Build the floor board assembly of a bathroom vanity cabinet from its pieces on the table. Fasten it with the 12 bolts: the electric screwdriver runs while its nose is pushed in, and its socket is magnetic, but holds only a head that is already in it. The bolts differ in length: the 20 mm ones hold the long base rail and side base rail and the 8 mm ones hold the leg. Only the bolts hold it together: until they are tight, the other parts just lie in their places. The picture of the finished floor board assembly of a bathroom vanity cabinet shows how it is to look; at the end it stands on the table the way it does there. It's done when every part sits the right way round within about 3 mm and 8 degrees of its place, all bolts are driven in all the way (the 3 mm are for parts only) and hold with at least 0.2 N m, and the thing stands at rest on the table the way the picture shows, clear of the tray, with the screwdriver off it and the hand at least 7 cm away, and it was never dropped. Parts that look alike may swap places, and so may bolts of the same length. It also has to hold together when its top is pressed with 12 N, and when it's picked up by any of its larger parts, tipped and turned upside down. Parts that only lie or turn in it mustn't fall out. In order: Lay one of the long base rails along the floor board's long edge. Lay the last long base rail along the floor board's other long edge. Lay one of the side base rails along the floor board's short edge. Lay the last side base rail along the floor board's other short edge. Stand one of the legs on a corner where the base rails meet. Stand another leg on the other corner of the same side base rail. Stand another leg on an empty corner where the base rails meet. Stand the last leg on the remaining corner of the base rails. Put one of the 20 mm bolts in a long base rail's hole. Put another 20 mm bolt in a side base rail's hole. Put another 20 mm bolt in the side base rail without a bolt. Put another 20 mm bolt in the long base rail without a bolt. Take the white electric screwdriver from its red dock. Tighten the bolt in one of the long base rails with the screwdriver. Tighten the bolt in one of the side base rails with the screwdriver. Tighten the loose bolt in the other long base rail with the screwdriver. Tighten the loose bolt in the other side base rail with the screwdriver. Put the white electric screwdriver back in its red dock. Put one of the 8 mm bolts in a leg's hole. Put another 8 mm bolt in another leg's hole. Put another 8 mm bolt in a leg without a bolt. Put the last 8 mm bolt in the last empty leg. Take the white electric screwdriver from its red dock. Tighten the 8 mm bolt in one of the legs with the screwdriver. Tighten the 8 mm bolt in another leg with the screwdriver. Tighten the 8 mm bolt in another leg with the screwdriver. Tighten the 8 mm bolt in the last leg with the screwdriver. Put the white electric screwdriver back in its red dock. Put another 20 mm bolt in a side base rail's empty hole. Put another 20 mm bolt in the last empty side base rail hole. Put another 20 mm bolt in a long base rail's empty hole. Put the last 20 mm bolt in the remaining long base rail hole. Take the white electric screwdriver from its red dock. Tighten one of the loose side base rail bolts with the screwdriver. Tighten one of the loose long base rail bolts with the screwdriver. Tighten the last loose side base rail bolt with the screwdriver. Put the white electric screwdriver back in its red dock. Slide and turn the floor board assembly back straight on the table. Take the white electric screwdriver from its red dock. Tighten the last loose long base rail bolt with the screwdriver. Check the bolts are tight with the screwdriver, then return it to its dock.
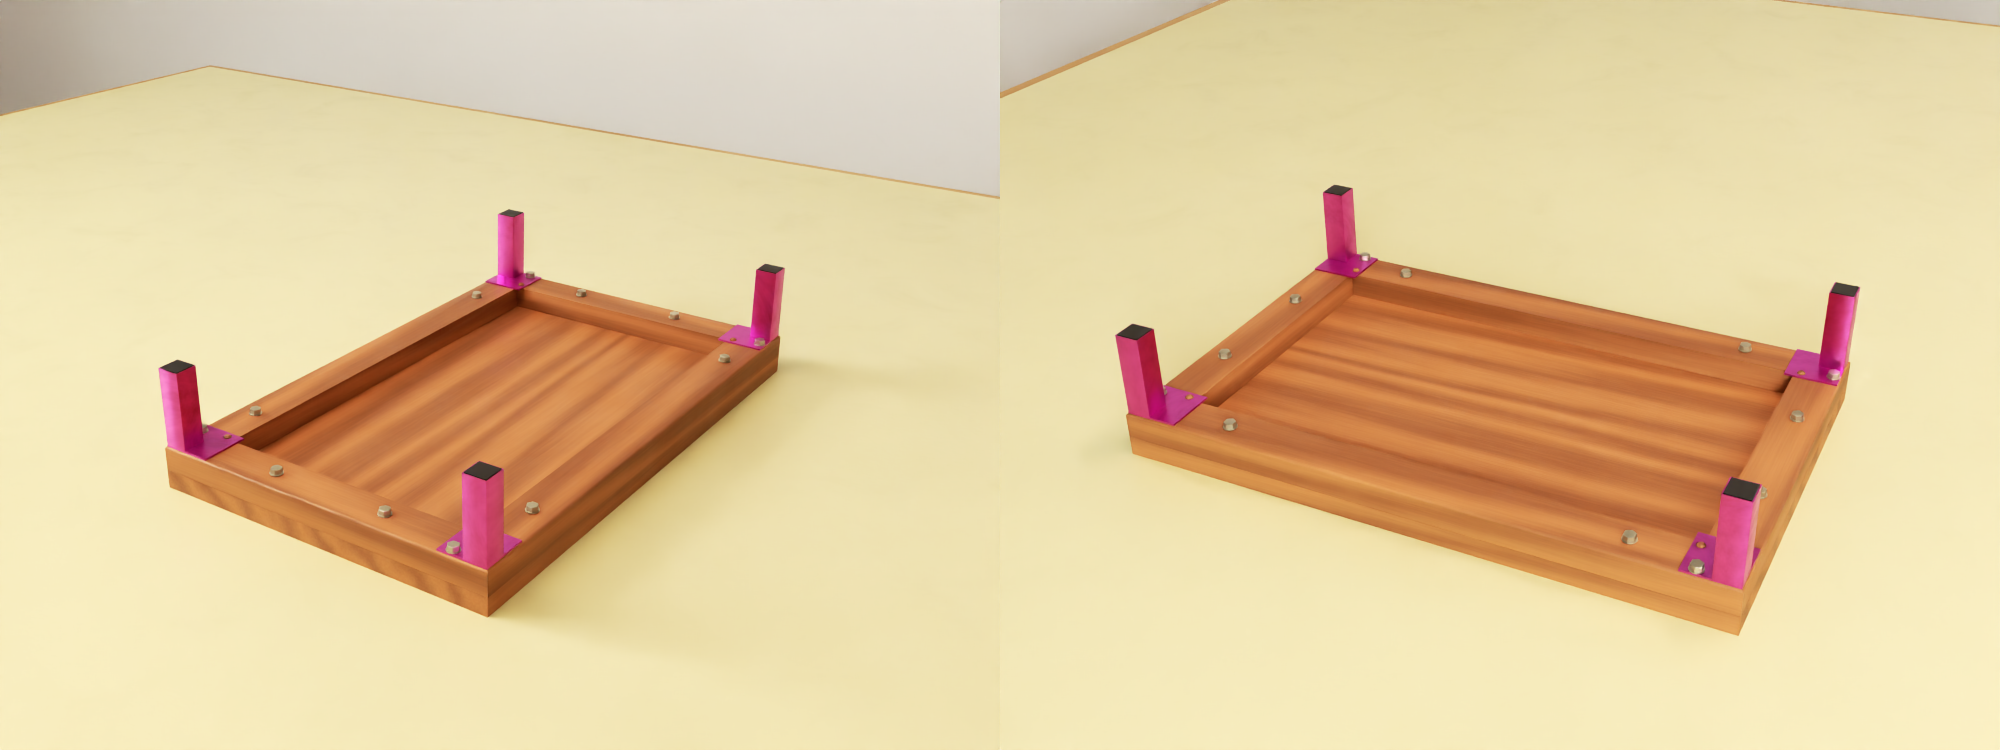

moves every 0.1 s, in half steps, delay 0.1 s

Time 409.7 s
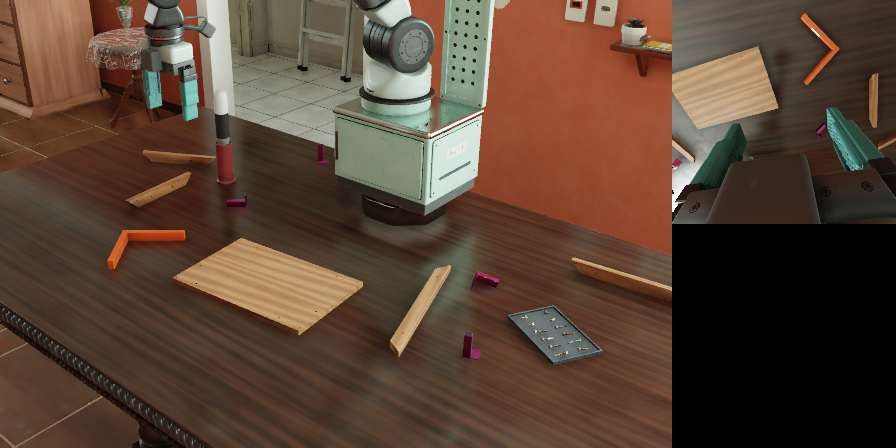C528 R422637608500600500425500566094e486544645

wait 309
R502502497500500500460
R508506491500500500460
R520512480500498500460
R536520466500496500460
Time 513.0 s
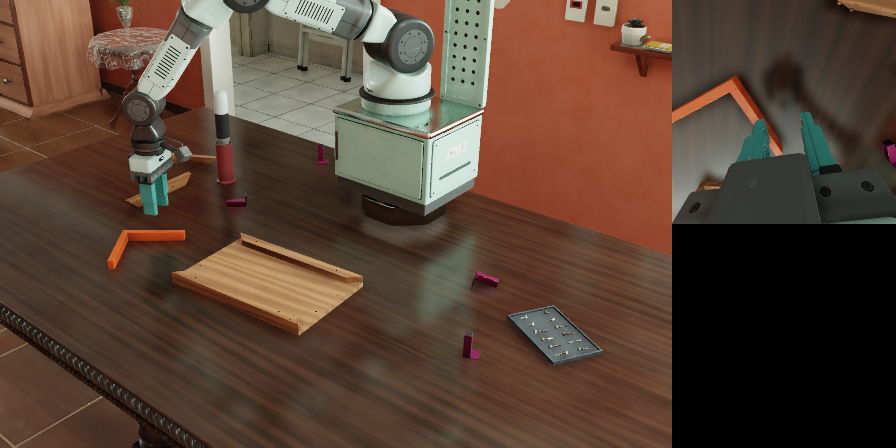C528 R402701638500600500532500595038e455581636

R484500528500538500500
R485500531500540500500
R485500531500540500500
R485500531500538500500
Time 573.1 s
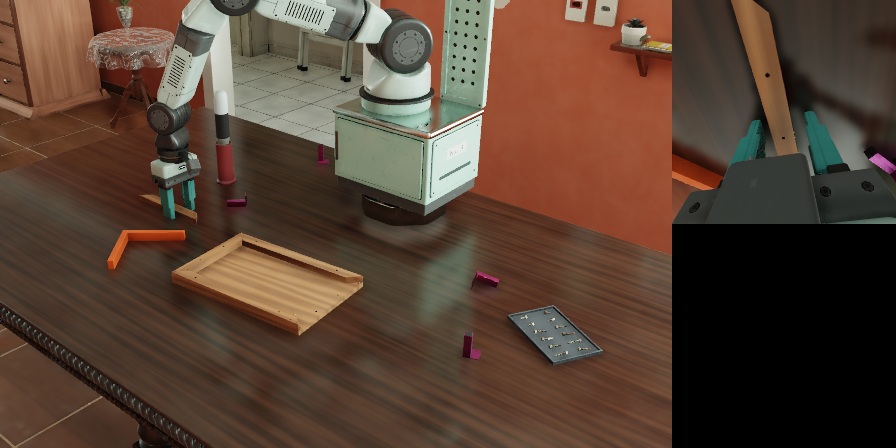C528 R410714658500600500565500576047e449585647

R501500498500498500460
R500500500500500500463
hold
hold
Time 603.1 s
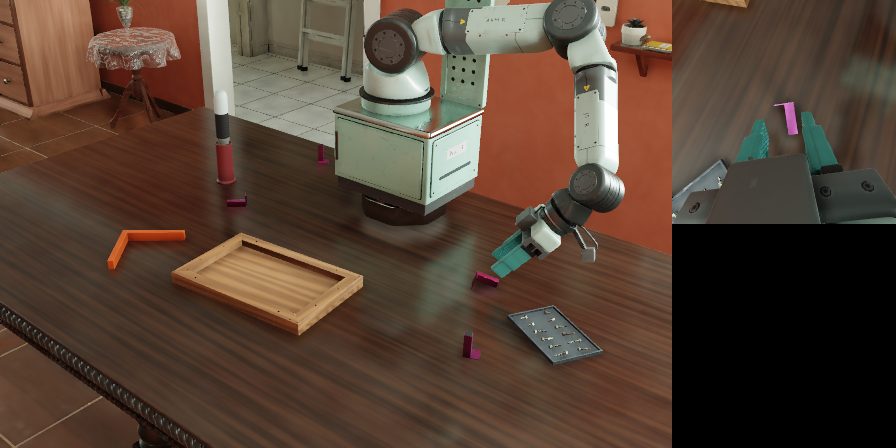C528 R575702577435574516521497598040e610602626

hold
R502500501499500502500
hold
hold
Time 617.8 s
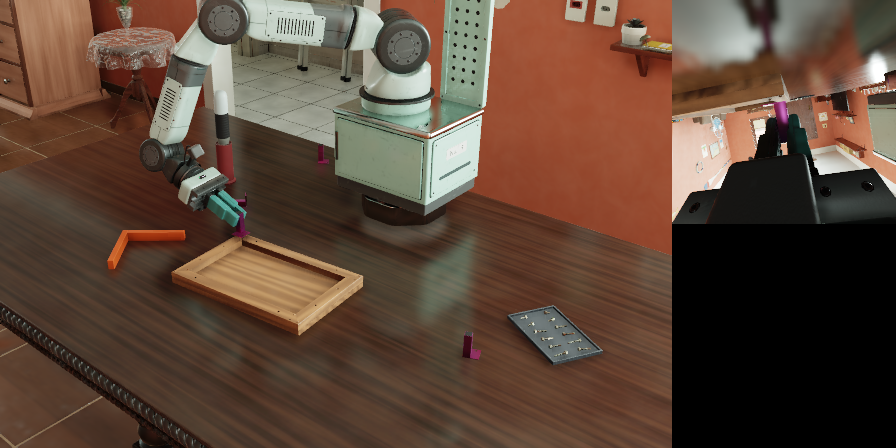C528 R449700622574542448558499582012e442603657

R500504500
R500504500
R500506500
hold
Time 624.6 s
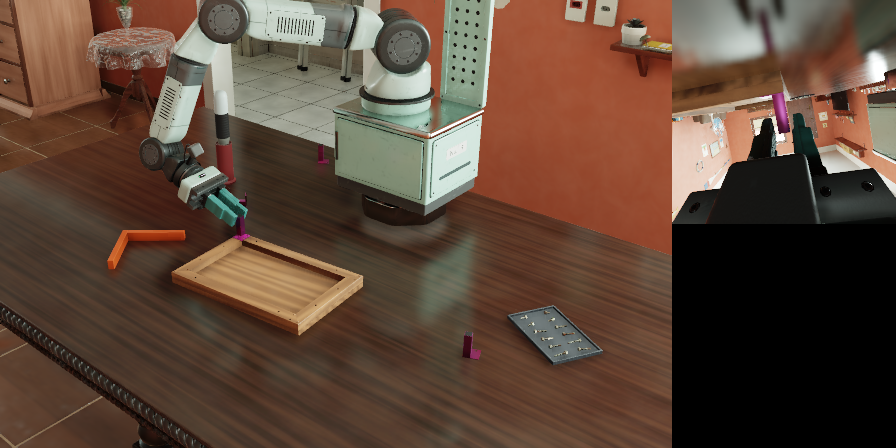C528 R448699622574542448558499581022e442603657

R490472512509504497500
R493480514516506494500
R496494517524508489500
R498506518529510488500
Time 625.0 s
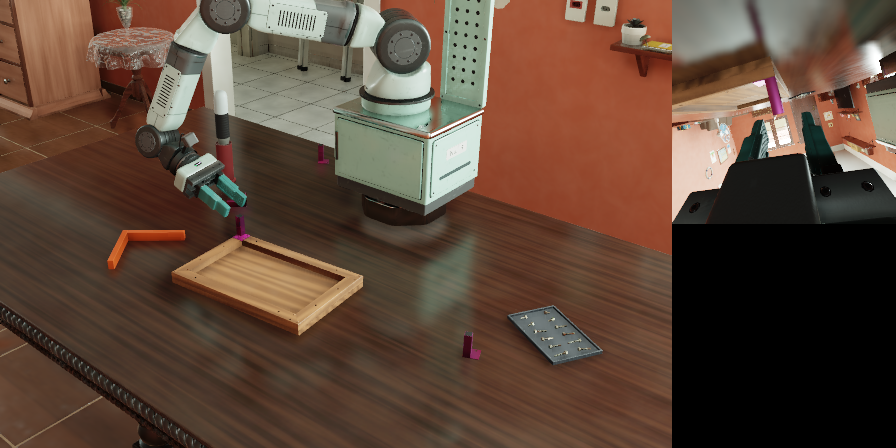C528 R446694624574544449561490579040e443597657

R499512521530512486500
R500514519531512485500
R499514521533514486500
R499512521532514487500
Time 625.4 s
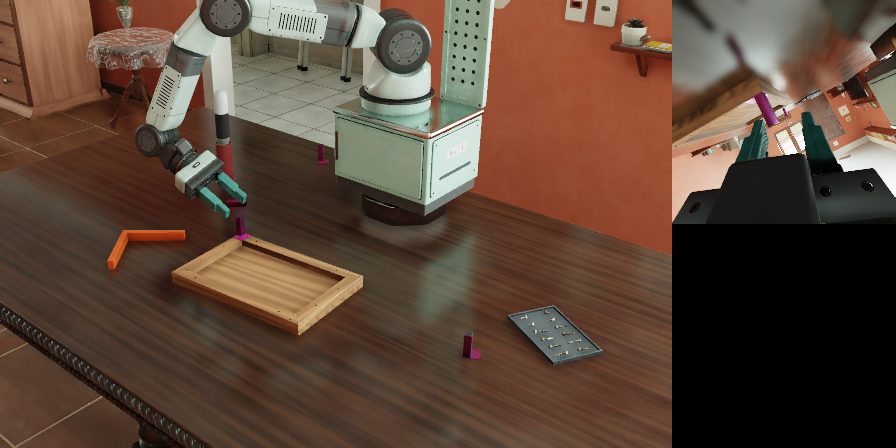C528 R446696629575547453565466569040e443598655

R499512521532514487500
R499512521532512487500
R499512521534514489500
R499512521534514489500
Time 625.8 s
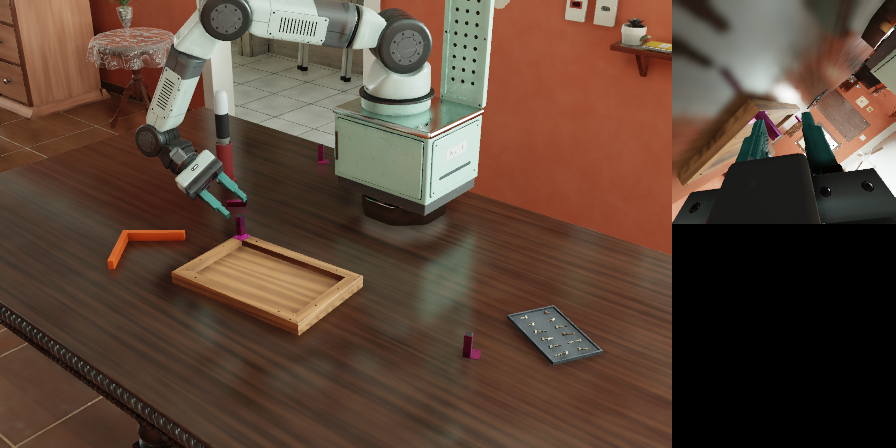C528 R446698633574551457567446552040e444599652

R497510522532514487500
R497510522532514487500
R497508522533514490500
R497508522533514490500
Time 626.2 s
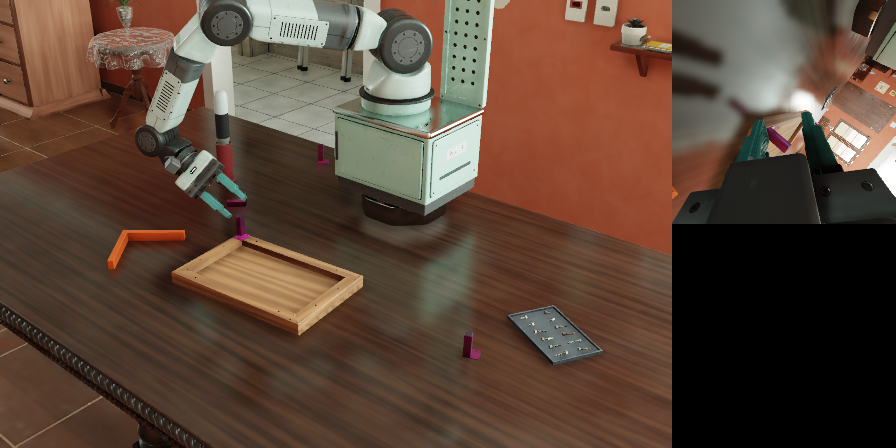C528 R445701637575554462566431530040e444600649

R497508522533516490500
R496508521533516490500
R496506521532516492500
R496506521532516492500
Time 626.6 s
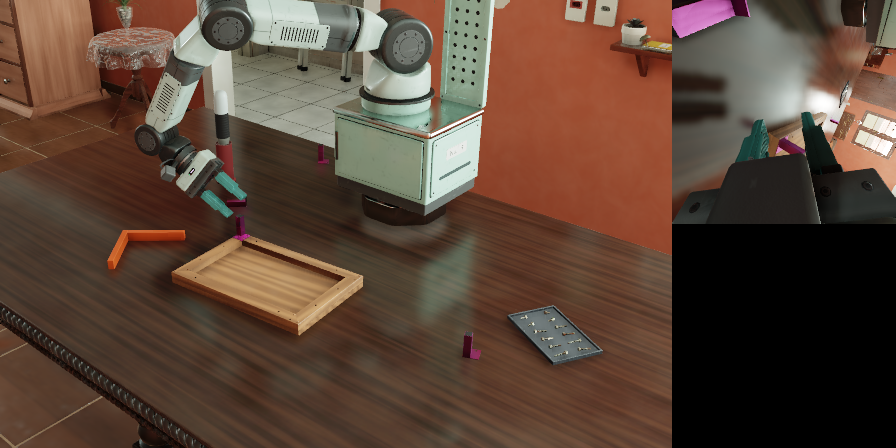C528 R444702642574558466563422505040e445601646

R496504521534516491500
R495504523534516491500
R495504523533516493500
R495504523533516493500
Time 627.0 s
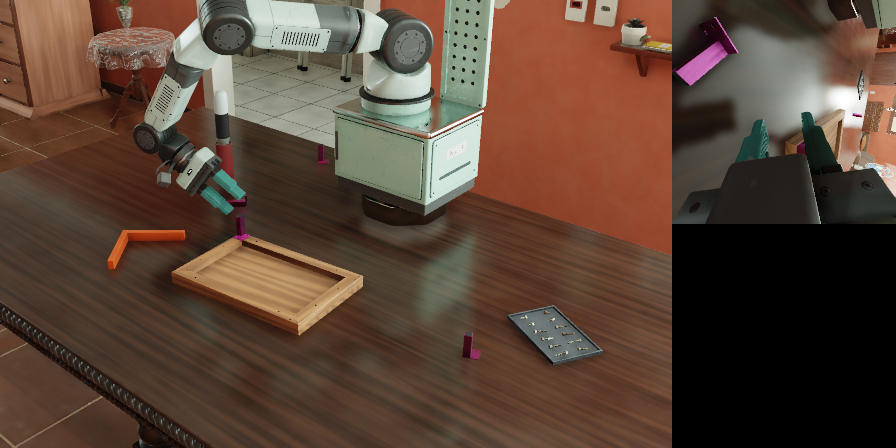C528 R443703646574561472557420479040e445603643

R495504523535518494500
R495502523535518494500
R493502522532518495500
R493502522534518496500
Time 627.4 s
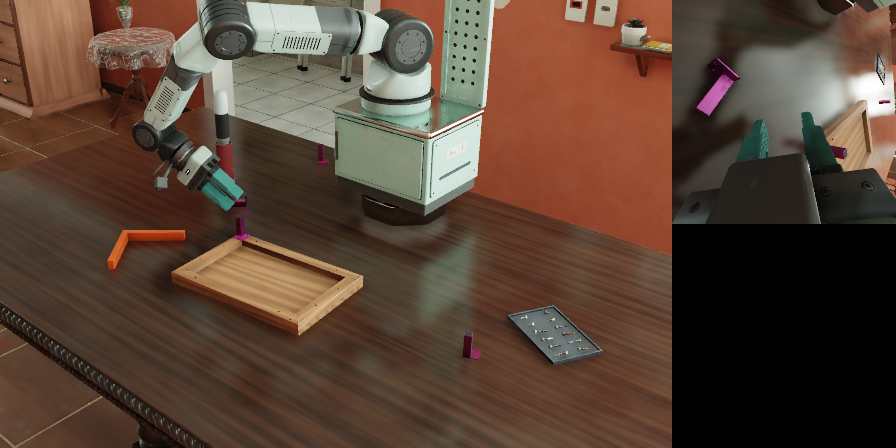C528 R442704651574564478549426453040e446604640

R493502522534518496500
R494500520534518496500
R493500522534518496500e506512480
R493498522533518497500
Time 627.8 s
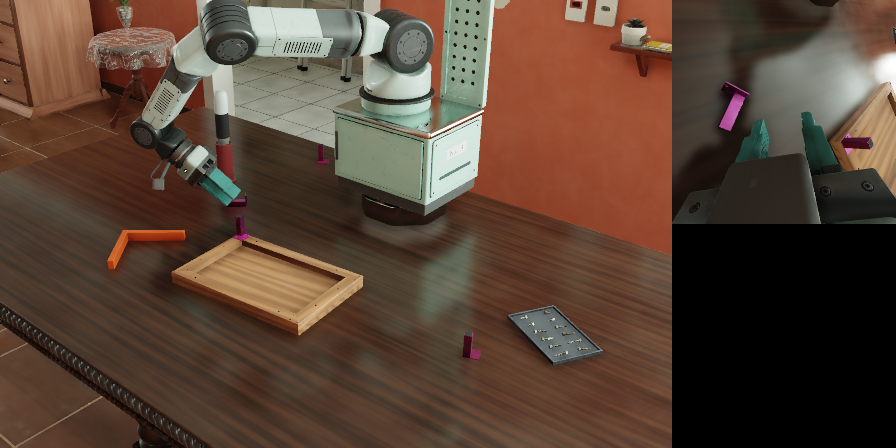C528 R441704655573566484539439431040e446606637

R493498522534518499500
R493498522533518500500
R491498521533518500500
R491496521533520500500
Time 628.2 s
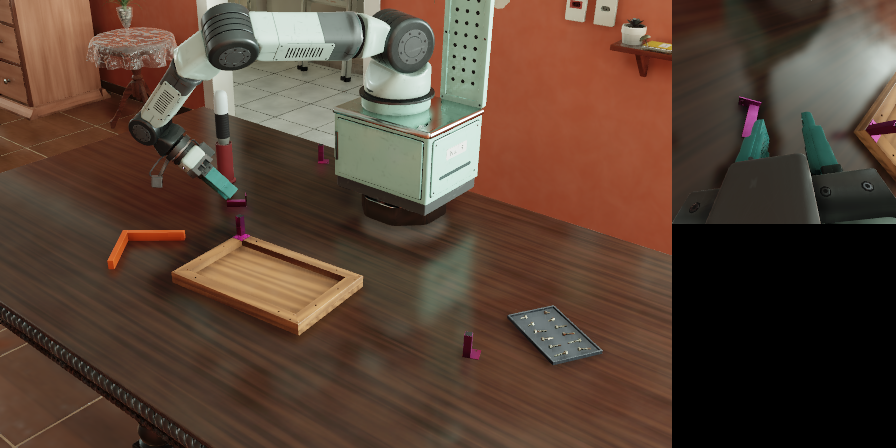C528 R439703660572569490528458414040e448608634

R490496520532520499500
R490494520532520499500
R490492520533520500500
R491492518532518502500
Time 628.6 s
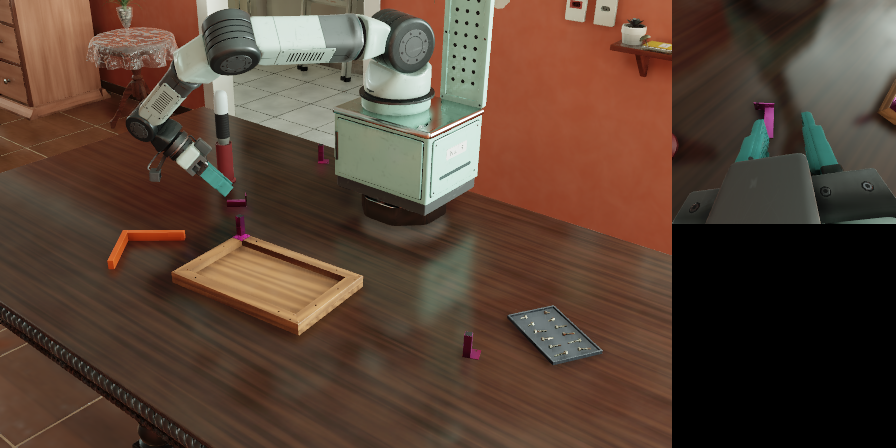C528 R437702664571570496515479403040e448610632

R492494516528516501500
R493496514522512500500
R496498509514508500500
R498498506509504501500
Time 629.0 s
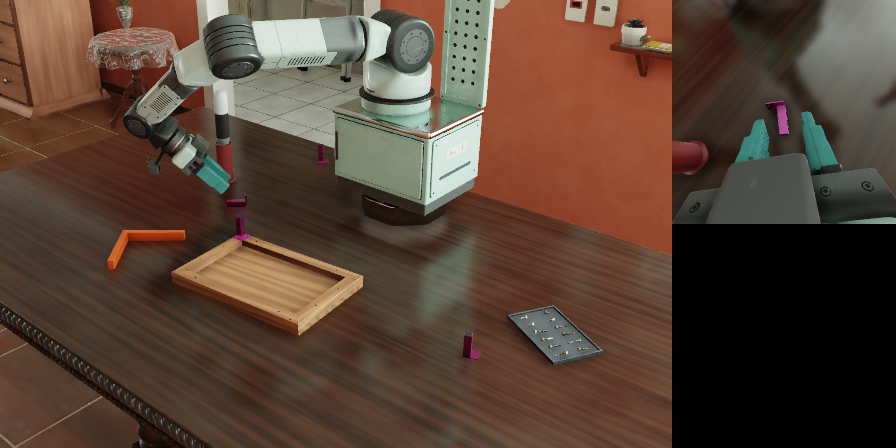C528 R435701667571571501504498400040e449612630

R501500503504502501500
R500500500
hold
hold
hold
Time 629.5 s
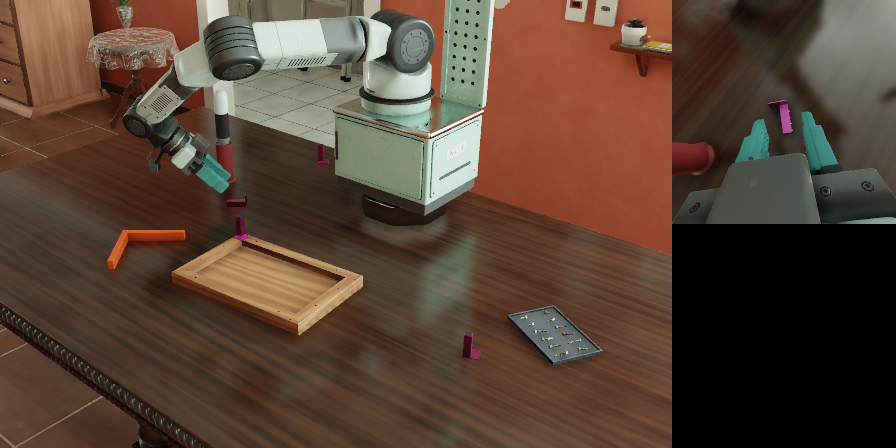C528 R435701668570571503503501400040e449612629

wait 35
R500500500500500500488
R502504501
R503512502
R506522502
R507530500
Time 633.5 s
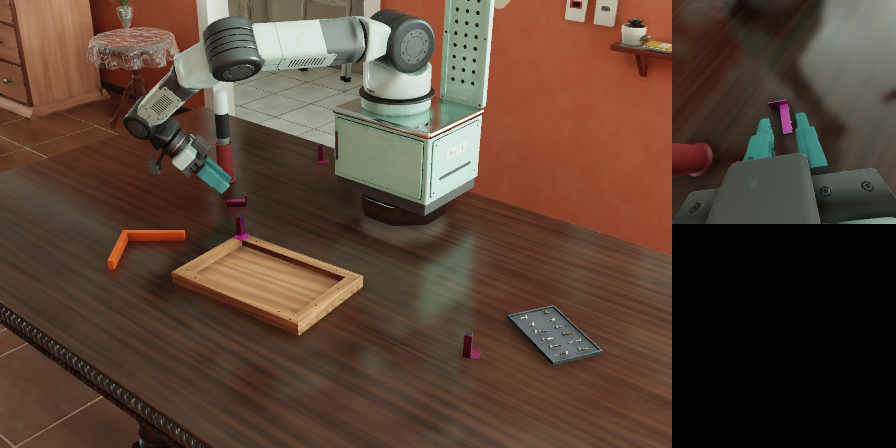C528 R436703668570571503503501400028e449613629

R509532501
R509532501
R509528501
R507520500
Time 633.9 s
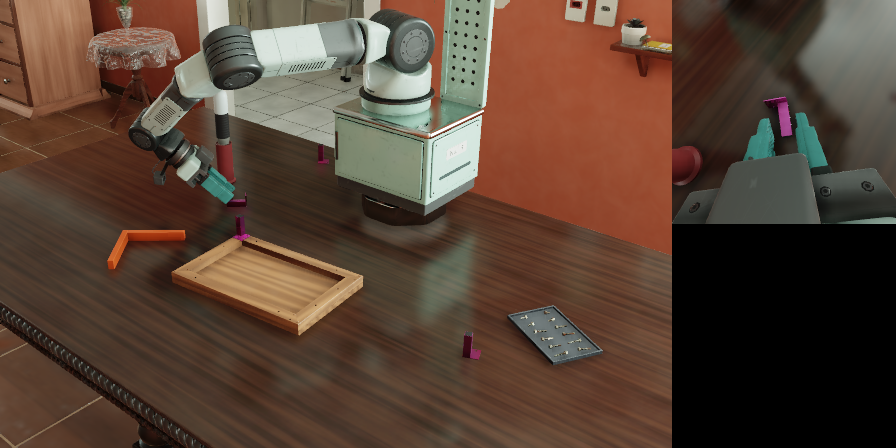C528 R438709668571571503503501400028e449617630

R506512499
R504508501
hold
hold
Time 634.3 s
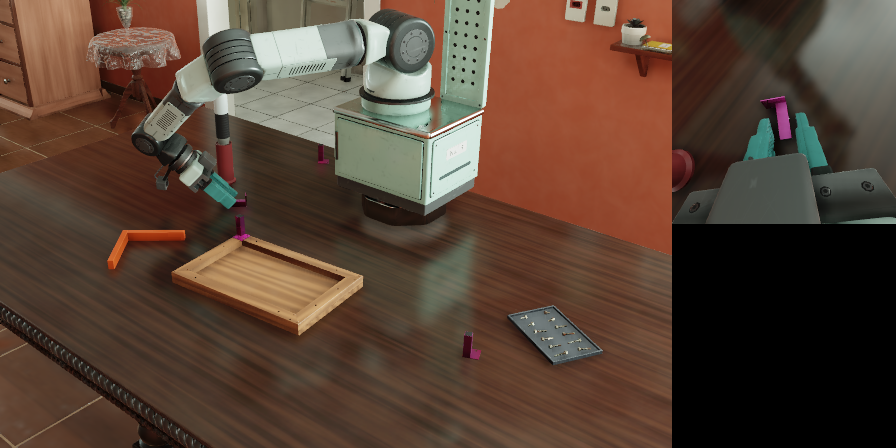C528 R439712668571571502503501400028e449619630

R500500500500500500472
hold
hold
hold
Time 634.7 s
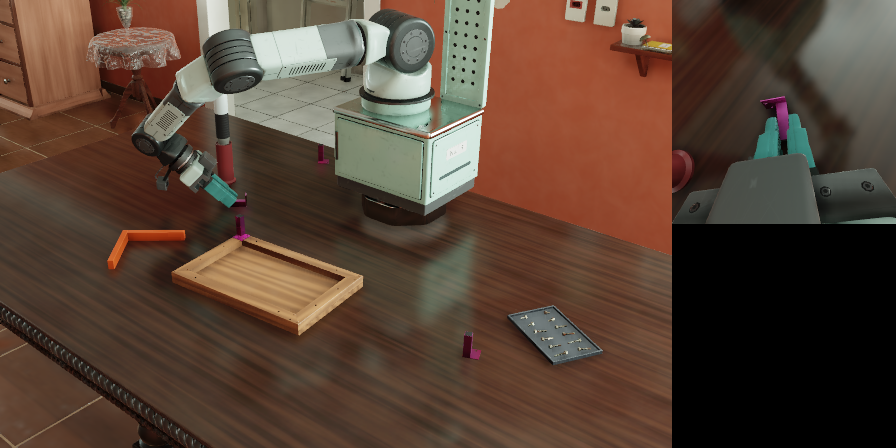C528 R439712668571571502503501400012e449619630

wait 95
R500492500
R500482500
R500468500497498501500
R503456499497496501500
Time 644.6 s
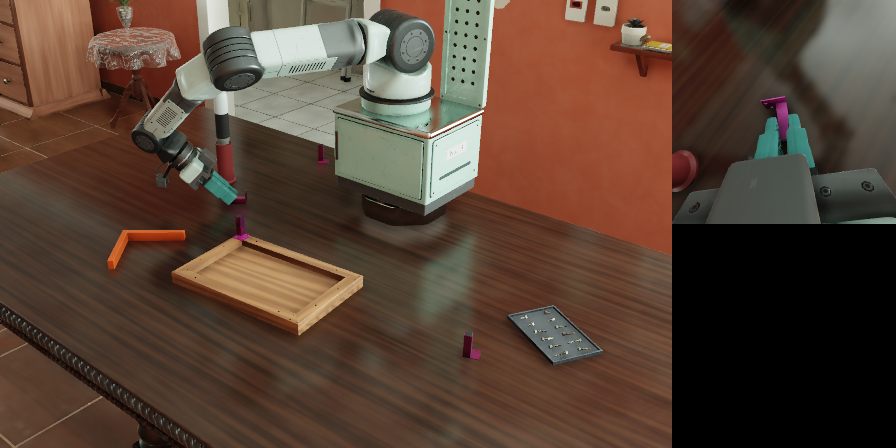C528 R439709668570571502503501400012e449618629

R504452498494490498500e511468483
R507456497492484497500
R508470498489476495500
R508482495487470494500
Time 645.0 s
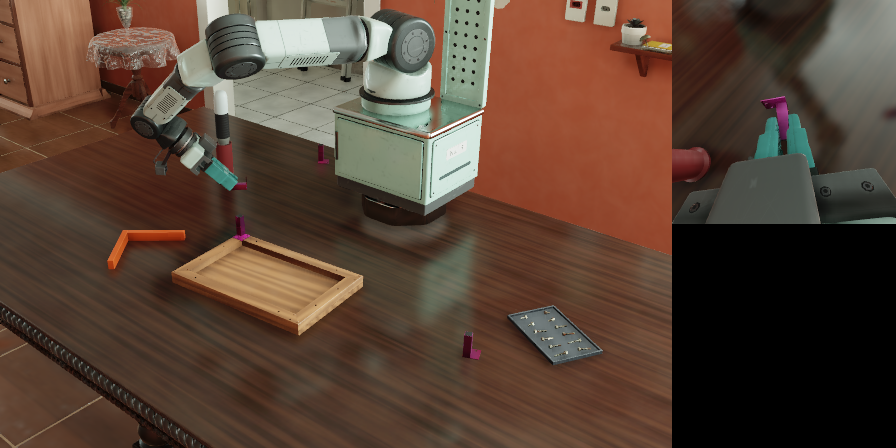C528 R440700668571571505511496401012e451611626

R508492495484466492500
R508496495484466492500
R508496495484466492500
R508496495485466490500
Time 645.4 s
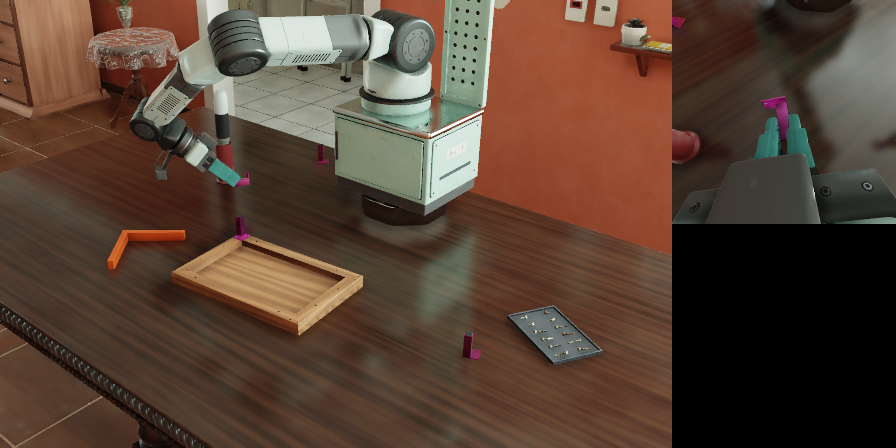C528 R442698667572568514534484407012e453609624

R508496495485466490500
R507496497485466490500
R505496496484466492500
R503496495482466491500
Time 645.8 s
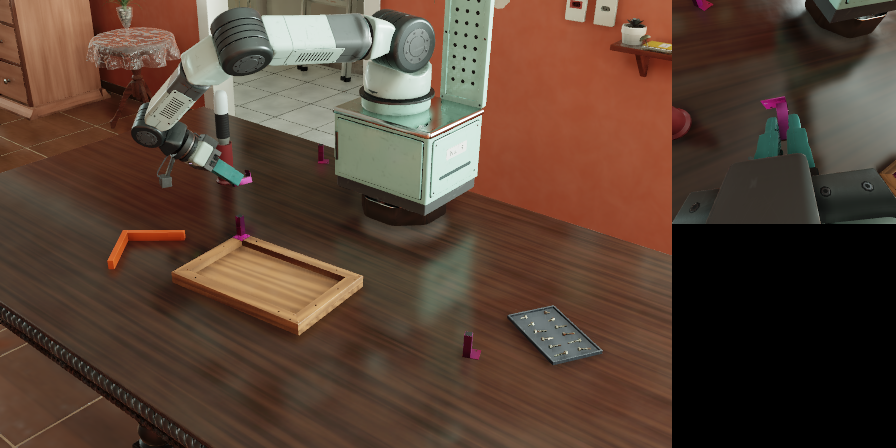C528 R443698666572565525554471421012e455607621

R502496494483468489500
R503494495486468488500
R502494497486466488500
R502496497484466487500
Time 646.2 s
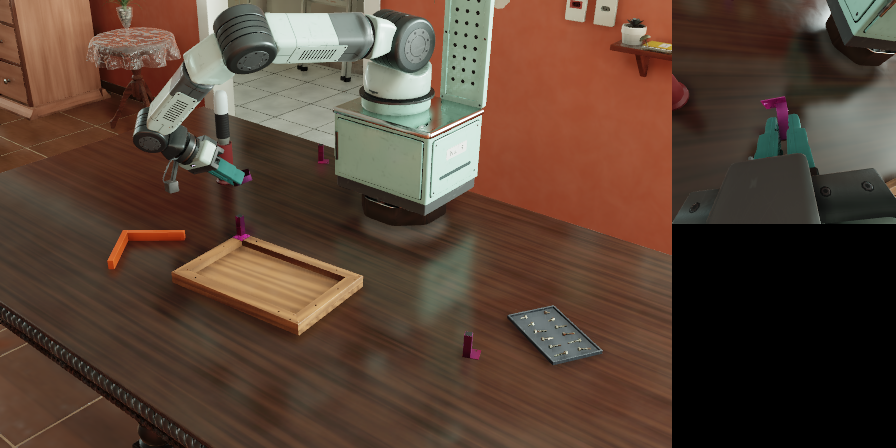C528 R444696665570563534568458439012e457605618

R501498496484468487500
R499496494484468487500
R497496493484466487500
R497496491484468487500
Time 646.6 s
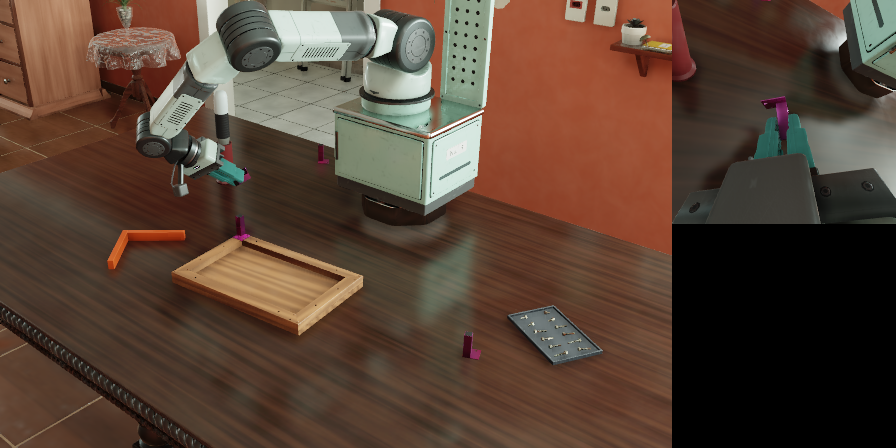C528 R444696664566561543575446463012e459604616

R497496493485468486500
R497498493487468484500
R497498493488468485500
R495496492488468485500
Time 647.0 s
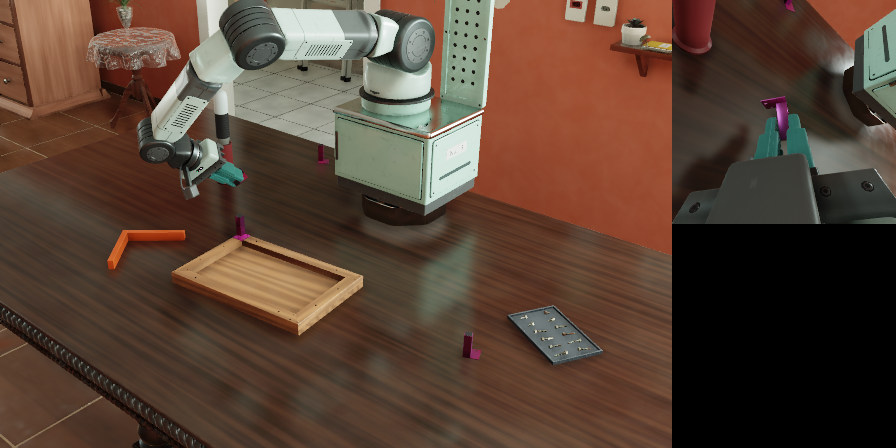C528 R443695662561559552575435486012e460602614

R494496491487468484500
R493496488485468486500
R493498488485468486500
R493498488487468484500
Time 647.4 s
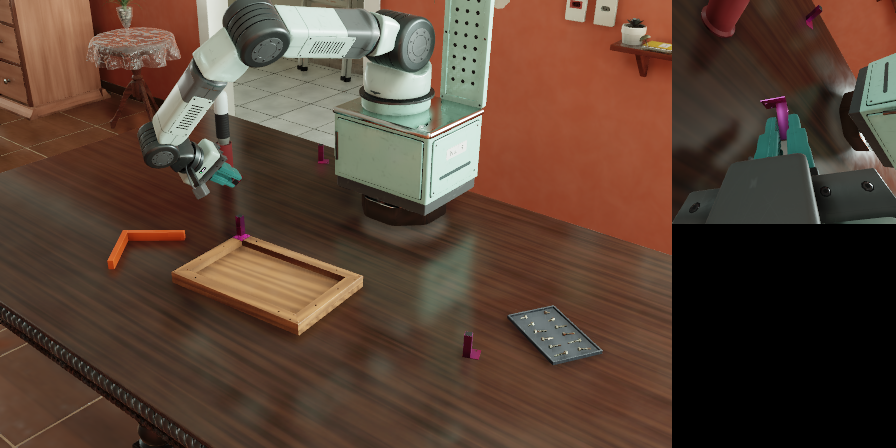C528 R442694660554559560568427510012e463600612

R493498488488468482500
R493498488489468483500
R493498488490466482500
R490498489490468482500
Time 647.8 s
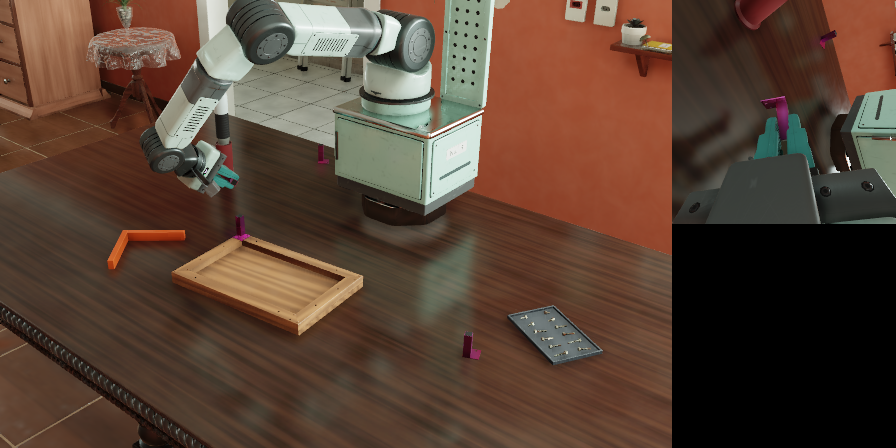C528 R441694658547558567554421531012e465598610

R490498486490468482500
R491498485489468483500
R492498483489468483500
R490498482489468483500
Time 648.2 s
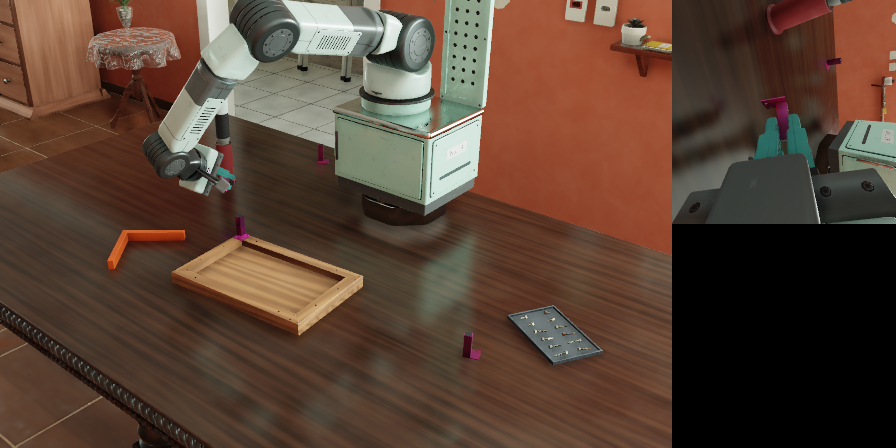C528 R439694655538558572534419547012e467597609

R490498482490468482500
R490498482491468480500
R489500483493468481500
R489498481493468481500
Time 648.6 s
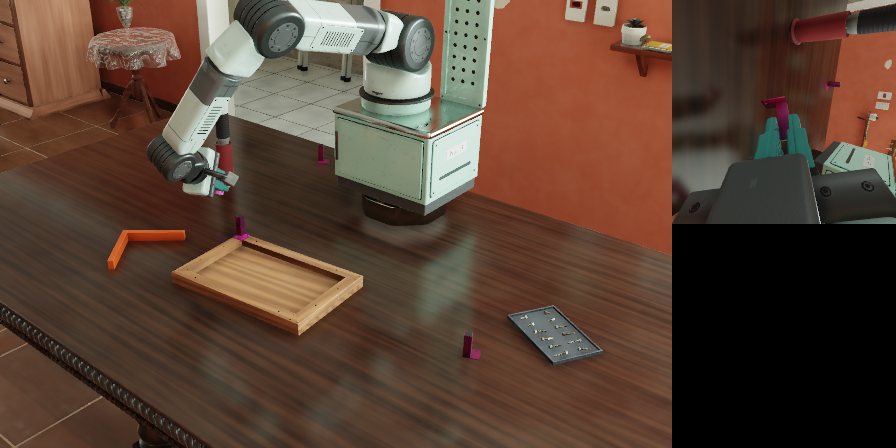C528 R437693651529558576510419558012e469595607

R490498479493468481500
R491498477493468481500
R491500477495468482500
R490500475493466481500
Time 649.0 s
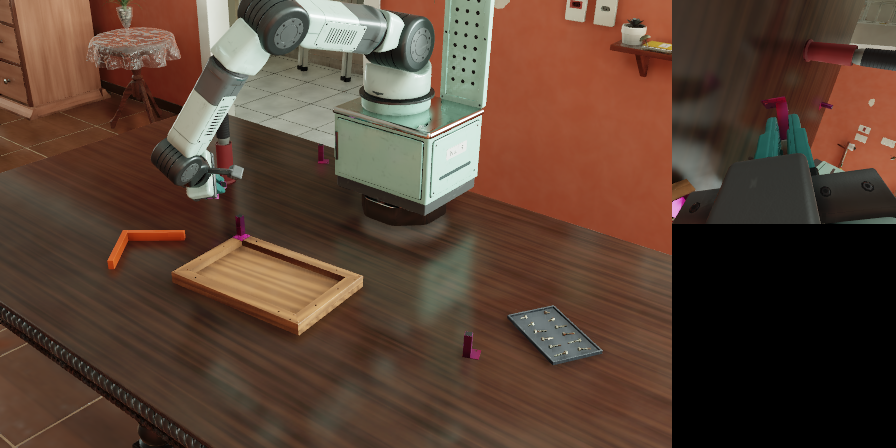C528 R434693647518559579486422561012e471593606

R489498476493466481500
R490498475496466481500
R491500473498468482500
R491500473498468482500
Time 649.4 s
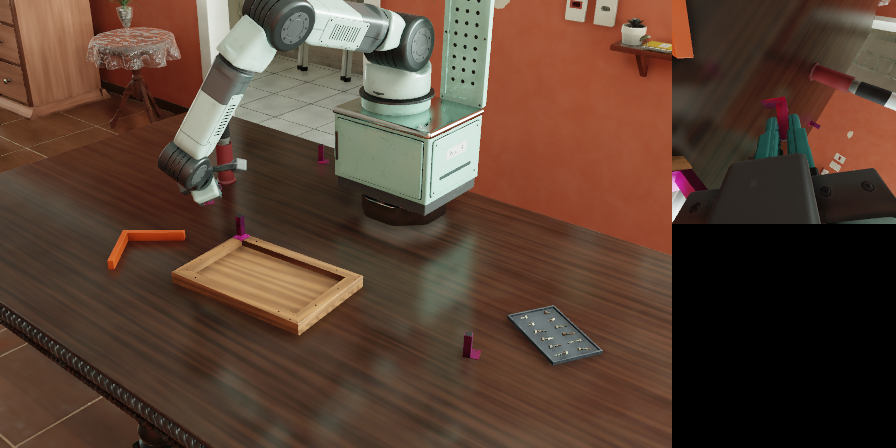C528 R432693642507560580460428557012e474591605

R491498473498468482500
R493498471499466480500
R492500468498466482500
R492500468498466482500
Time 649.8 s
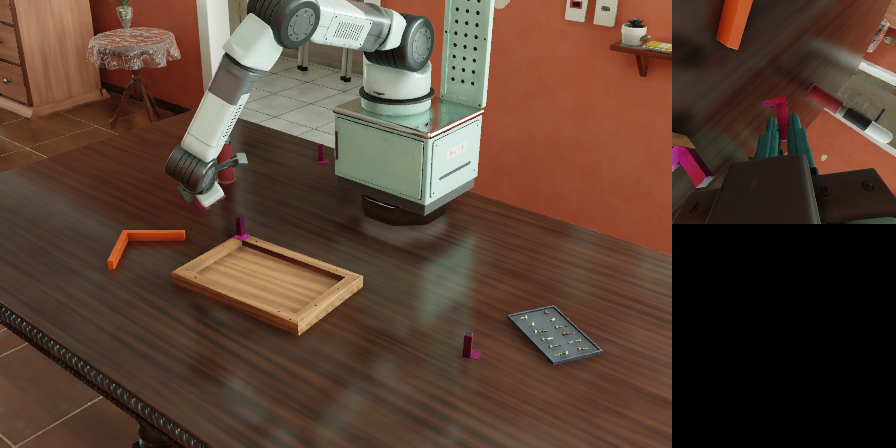C528 R431692636497561579439436546012e476590603

R493500467498466482500
R493498467499468483500
R494498465500466481500
R493498467502466482500
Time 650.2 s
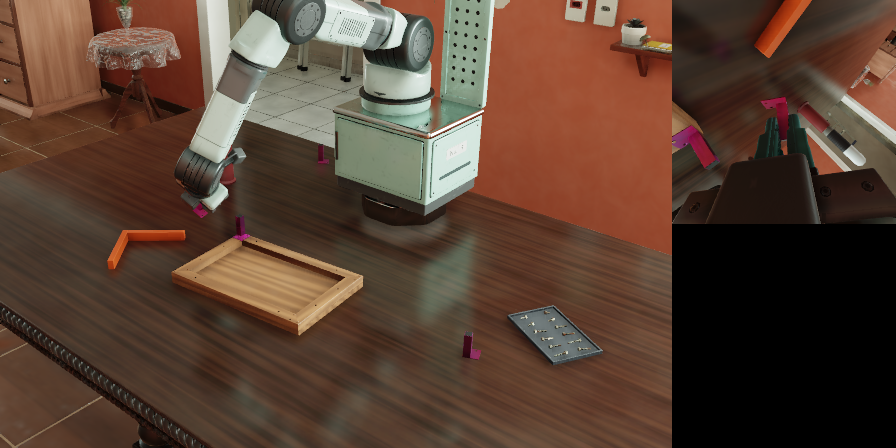C528 R429692629486563577422445531012e478588602

R494500465502466482500
R495500463502466482500
R495500463502466482500
R498498463503466485500
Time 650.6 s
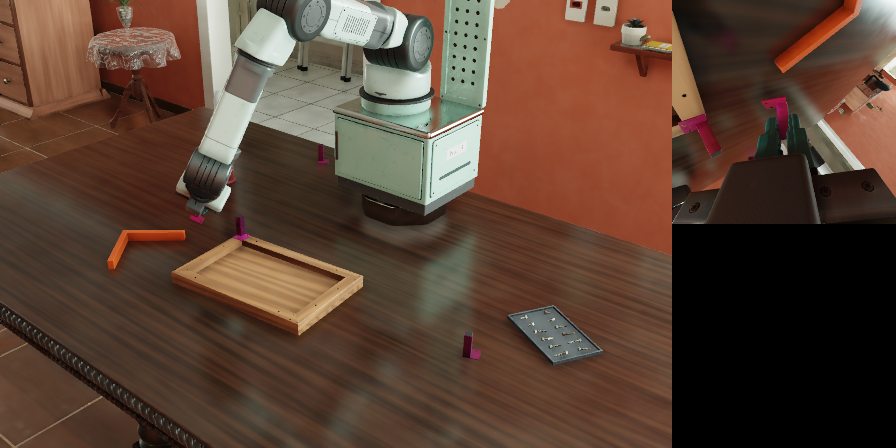C528 R428692622476564573410457509012e480587601

R498498463503466485500
R499498461503464485500
R499498461503466485500
R501498458505466484500
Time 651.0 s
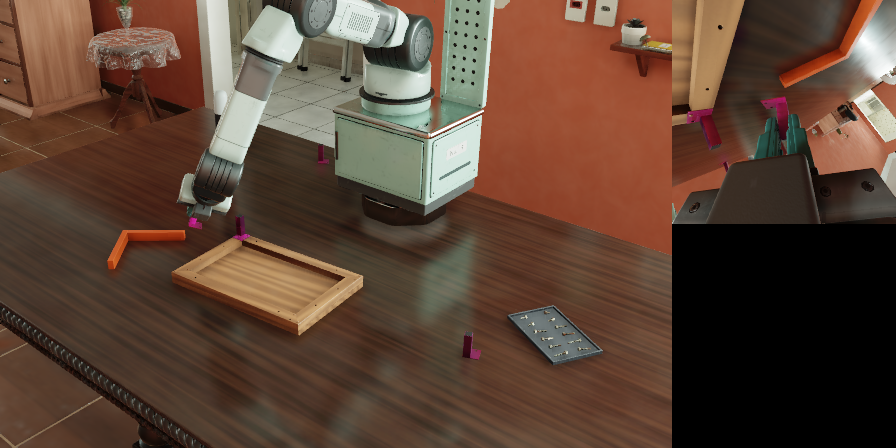C528 R428692614466566567407467485012e483585600

R500498460505466484500
R500498460507466486500
R504498457506464487500
R507498457506464487500
